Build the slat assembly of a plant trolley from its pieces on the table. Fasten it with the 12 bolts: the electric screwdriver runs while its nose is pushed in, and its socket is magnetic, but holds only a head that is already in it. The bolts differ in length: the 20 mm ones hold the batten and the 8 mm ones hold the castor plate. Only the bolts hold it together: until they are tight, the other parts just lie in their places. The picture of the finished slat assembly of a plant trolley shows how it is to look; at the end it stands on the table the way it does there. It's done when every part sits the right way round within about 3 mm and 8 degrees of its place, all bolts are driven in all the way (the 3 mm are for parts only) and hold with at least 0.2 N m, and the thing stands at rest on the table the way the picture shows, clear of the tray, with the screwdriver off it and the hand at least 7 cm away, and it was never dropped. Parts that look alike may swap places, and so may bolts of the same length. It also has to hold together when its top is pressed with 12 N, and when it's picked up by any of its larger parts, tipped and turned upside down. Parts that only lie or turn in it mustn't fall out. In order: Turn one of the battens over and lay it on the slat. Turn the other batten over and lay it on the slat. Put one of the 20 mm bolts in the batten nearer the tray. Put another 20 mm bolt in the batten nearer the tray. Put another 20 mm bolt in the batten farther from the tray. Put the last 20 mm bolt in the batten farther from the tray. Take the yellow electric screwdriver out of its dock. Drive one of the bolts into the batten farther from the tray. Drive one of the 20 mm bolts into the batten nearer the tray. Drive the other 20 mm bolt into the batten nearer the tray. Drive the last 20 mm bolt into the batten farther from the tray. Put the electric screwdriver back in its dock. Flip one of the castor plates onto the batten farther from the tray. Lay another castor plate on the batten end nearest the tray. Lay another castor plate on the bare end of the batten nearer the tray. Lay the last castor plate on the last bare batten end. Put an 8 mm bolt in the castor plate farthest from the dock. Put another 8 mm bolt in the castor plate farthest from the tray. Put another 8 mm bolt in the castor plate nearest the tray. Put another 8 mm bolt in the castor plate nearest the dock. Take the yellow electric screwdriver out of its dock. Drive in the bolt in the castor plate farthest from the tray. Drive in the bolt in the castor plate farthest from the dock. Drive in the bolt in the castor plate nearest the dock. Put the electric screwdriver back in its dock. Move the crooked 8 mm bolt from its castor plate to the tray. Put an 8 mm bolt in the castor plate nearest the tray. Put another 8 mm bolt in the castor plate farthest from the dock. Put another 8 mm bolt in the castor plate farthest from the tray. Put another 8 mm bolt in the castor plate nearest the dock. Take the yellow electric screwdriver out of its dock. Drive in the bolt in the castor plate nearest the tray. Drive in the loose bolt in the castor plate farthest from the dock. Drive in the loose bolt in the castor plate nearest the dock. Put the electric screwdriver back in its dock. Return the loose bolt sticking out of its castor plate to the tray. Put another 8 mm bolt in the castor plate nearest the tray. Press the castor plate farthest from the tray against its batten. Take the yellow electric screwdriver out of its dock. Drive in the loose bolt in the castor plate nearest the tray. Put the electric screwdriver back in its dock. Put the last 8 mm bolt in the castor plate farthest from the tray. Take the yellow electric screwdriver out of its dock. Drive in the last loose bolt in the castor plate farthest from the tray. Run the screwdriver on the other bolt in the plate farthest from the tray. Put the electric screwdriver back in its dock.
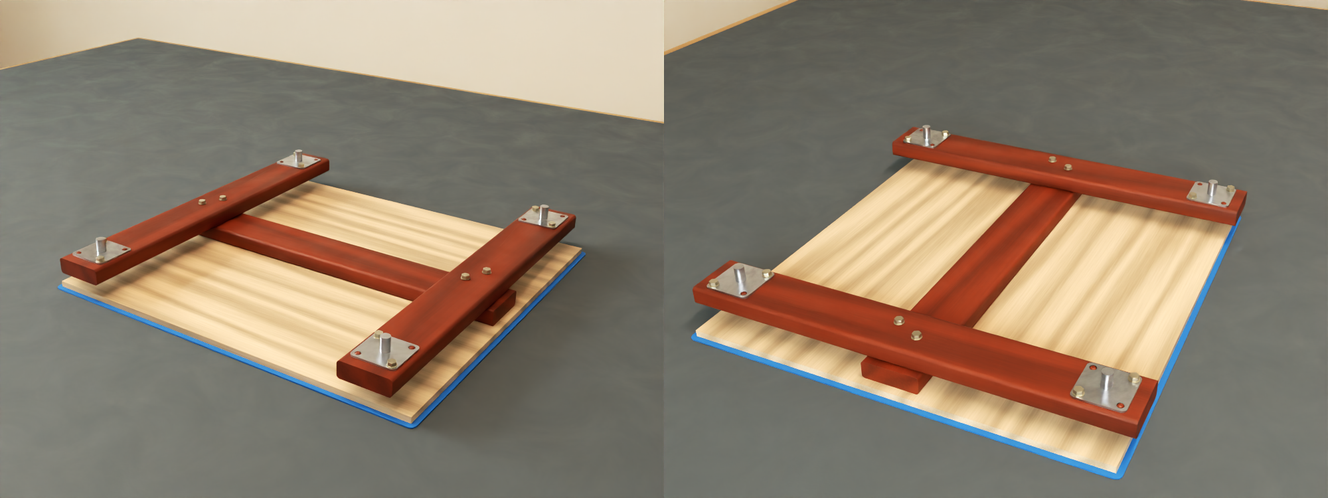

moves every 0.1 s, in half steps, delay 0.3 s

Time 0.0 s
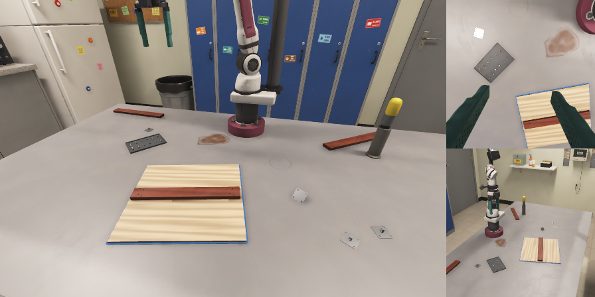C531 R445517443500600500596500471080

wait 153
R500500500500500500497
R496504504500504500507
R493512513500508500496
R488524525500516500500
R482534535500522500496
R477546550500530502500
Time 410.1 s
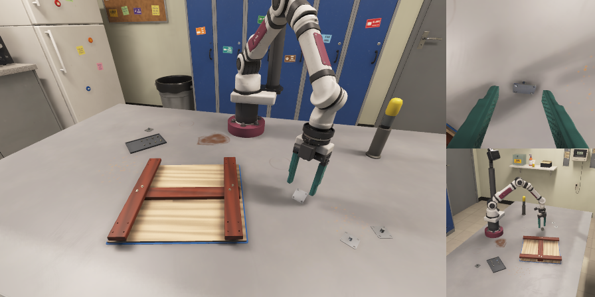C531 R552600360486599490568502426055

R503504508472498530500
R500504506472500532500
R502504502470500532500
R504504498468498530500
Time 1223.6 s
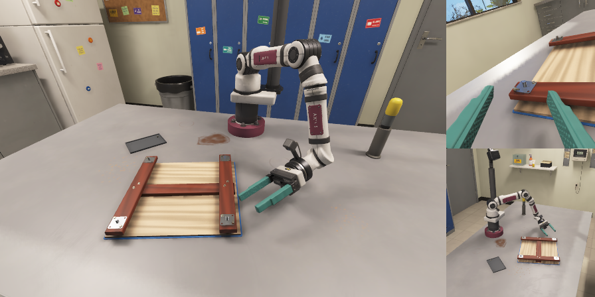C531 R513594339417518447455534583069

R504508502513492513500
R504504500507496508500
R502502500502498504500
hold
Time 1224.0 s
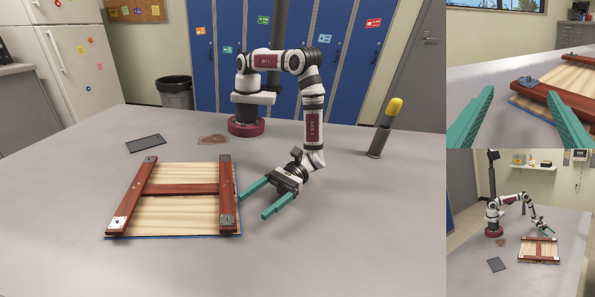C531 R515597339421512439439504579069

hold
hold
hold
hold
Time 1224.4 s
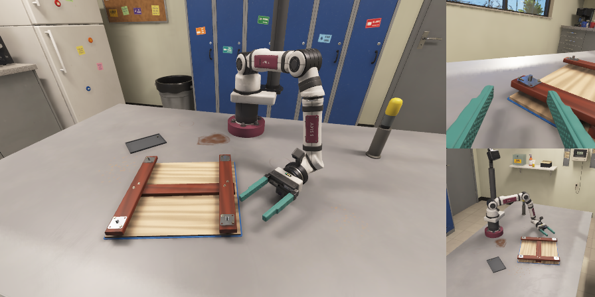C531 R515598339422511438438501578069

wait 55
R500498500500500500503
R502492500
R500486498498502498484
R498482496493504492500
R496478496487508485468
R494478498481512479500
R492480501474518472483
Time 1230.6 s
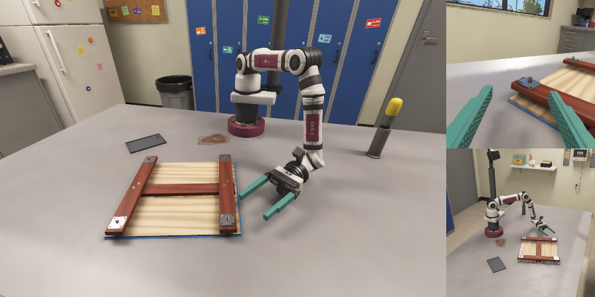C531 R515596339422511439439502579064

R492486501466522466500
R492492499461526461488
R490496499459528459500
R490498499457528459500
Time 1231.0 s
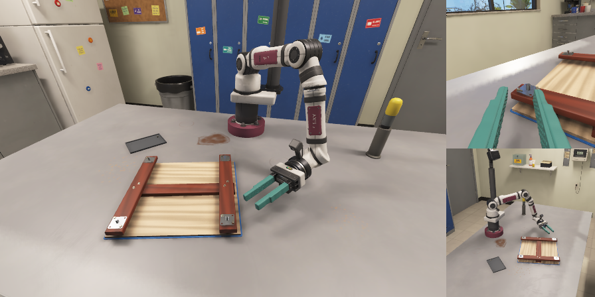C531 R514592339419515444447522582026

R492498499455528461500
R492500499457530463500
R492500499457532463500
R494500498457532463500
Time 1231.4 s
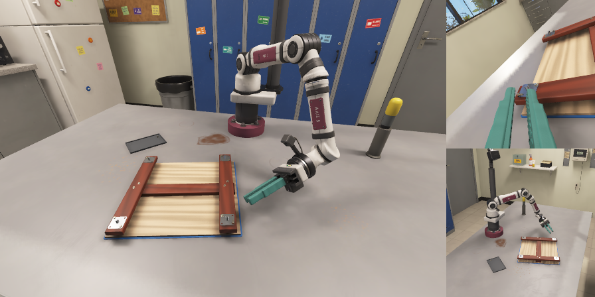C531 R512590339414525456480562575014

R494500498457532463500
R494500496457534463500
R494500496457536465500
R494500496457536465500
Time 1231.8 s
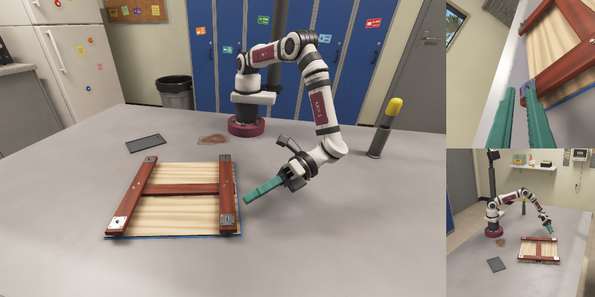C531 R510590338413536466515584552014

R494500496460536467500
R494500498460538467500
R496500496460540467500
R496500496460540469500
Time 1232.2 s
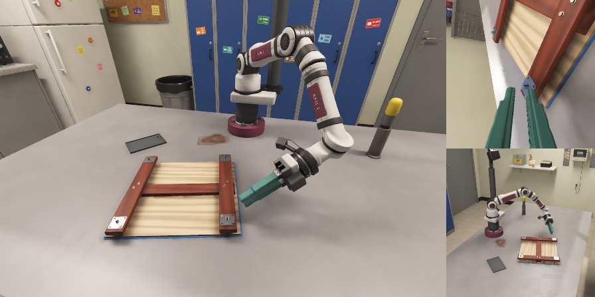C531 R509590338416548474544588520014

R494500496460540469500
R496500496462542469500
R496502496464544470500
R498502496464546470500
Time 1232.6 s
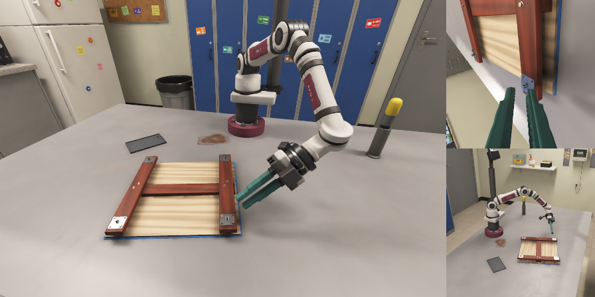C531 R508590337423560482563574478014

R496500496464546470500
R496502496470540476500
R498502498485522487500
hold
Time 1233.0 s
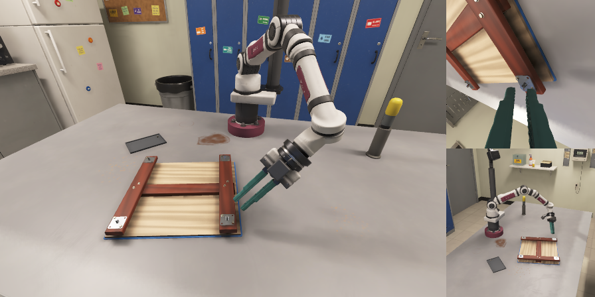C531 R507590336432572487563548439014

hold
hold
hold
R500500498492510495500
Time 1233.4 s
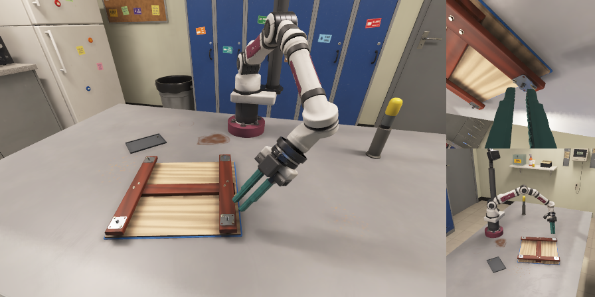C531 R507591336438578488555532423014

R500498496479530483500
R498498496470546474500
R498500494470552472500
R498500494470552472500
R498500494472552474500
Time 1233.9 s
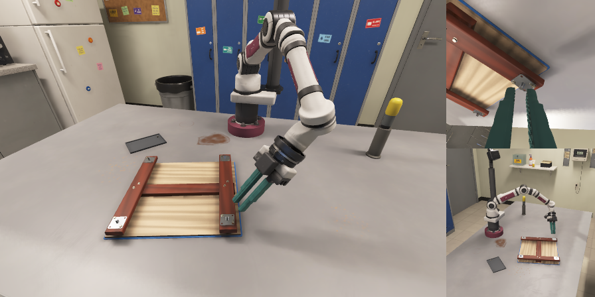C531 R506590335444582489541516410014

R498500494472552474500
R498500494474554474500
R496500494474554474500
R497500492476554474500
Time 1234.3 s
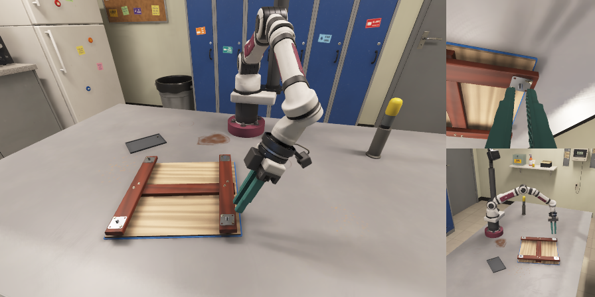C531 R506591334457590490503490401014

R497498492478556473500
R497496492480556473500
R495496490480556475500
R497498490482556475500
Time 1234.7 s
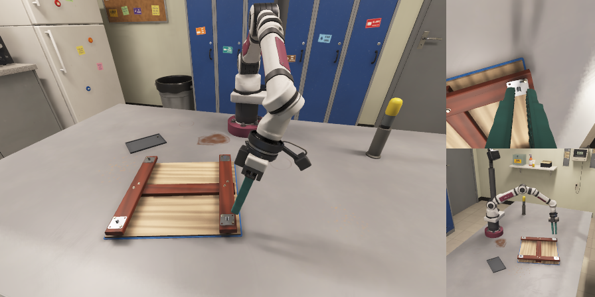C531 R505591333471595488460477411014

R497500492482558473500
R497500492484558473500
R497498492486558473500
R497498492488556475500
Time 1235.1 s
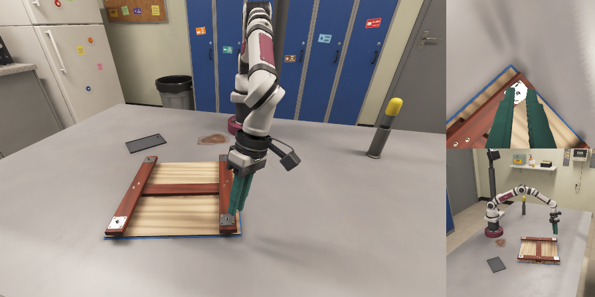C531 R505590331482597485427477436014

R497502492488552477500
R496506494491546479500
R496508494493536482500
R498510496495526488500
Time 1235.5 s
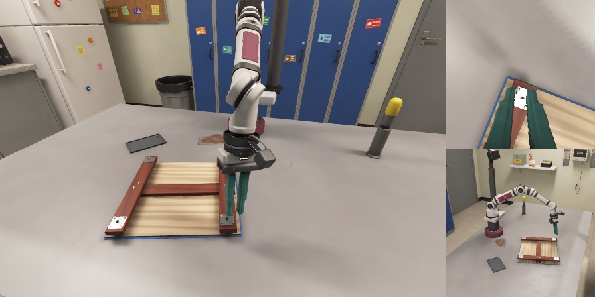C531 R504590329493598481404489475014

R498510498497516492500
R498508498498508496500
R500506498
R500504500
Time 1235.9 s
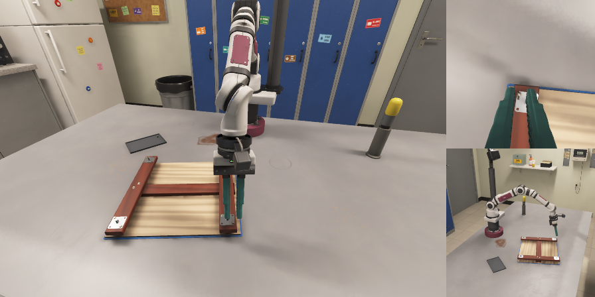C531 R504592328499597477400499500014

hold
hold
hold
hold
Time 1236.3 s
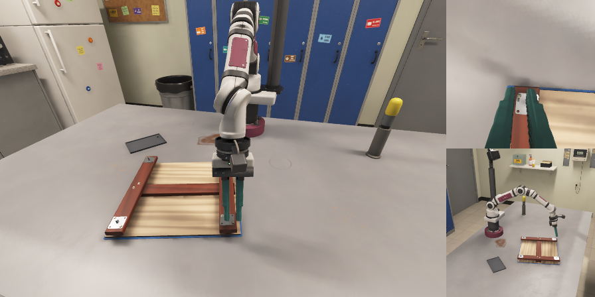C531 R504593328500597476400500502014

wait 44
R500502502500500500497
R500508502
R500510502
R500512504
R502512504
R502512502
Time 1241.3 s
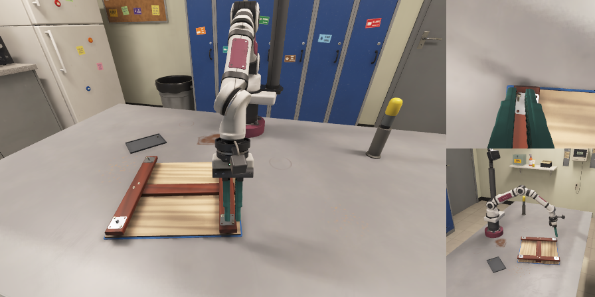C531 R504594329500597476400500502011

R502512502
R500510502
R500508500
R498506498
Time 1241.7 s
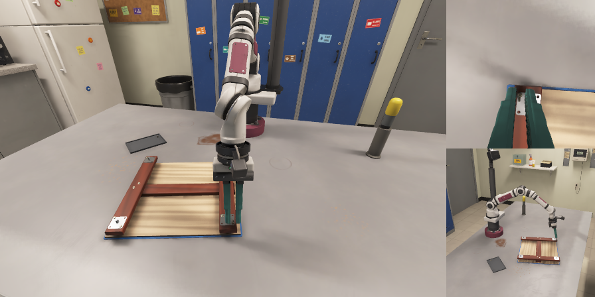C531 R504597329500597476400500502011

R498504500
R500504500
R500504500
R500504500
